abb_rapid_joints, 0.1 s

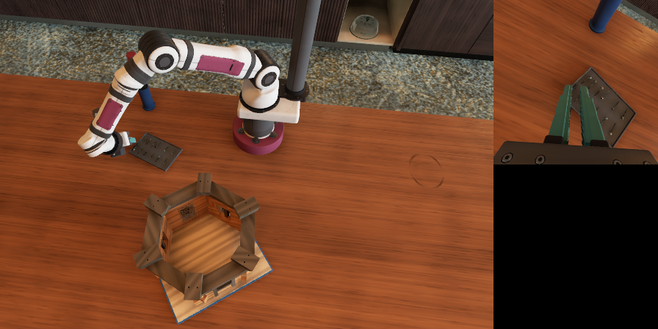R joints 54 52 86 -57 78 -77, 126 -394 64, -59 -6 -80, -32 93 16, 11. Camera 707 46 936, -53 -6 -85, -12 99 0
MoveAbsJ [54.5,52.5,86.0,-56.7,77.7,-76.7], vmax, fine, tool0;
g_MoveTo 11.4;

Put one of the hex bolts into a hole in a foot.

MoveAbsJ [52.8,57.8,77.7,-59.2,89.3,-74.1], vmax, fine, tool0;
